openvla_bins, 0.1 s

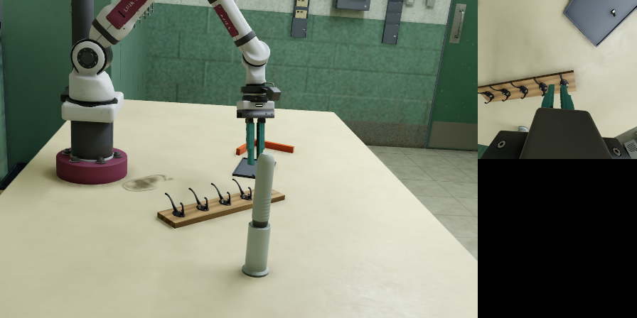R 39 2 1339, 0 100 6, 92 -2 39, 11. Camera 1252, 8 -95 -31

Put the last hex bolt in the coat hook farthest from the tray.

131 127 136 122 117 121 35
